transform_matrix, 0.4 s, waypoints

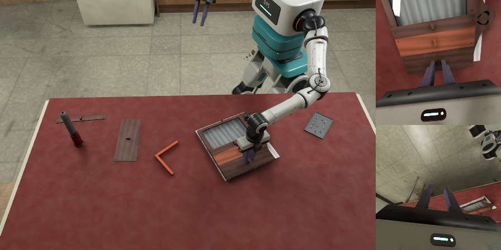R 397 -245 240, 35 25 -91, -57 82 0, 40. L 506 547 61, 0 0 -100, -100 -3 0, 22. Base. Camera 1011 1109 1235, -22 -57 -79, -92 39 -2
right matrix: -0.741 -0.575 0.346 0.397 -0.520 0.818 0.245 -0.245 -0.424 0.002 -0.906 0.240; gripper: 0.040
left matrix: 0.031 -1.000 -0.002 0.506 -1.000 -0.031 0.001 0.547 -0.001 0.002 -1.000 0.061; gripper: 0.022
base: 0.000 0.000 0.000

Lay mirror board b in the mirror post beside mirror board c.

right matrix: -0.739 -0.578 0.345 0.397 -0.523 0.816 0.246 -0.244 -0.424 0.001 -0.906 0.240
left matrix: 0.037 -0.999 -0.001 0.506 -0.999 -0.037 0.001 0.547 -0.001 0.001 -1.000 0.074
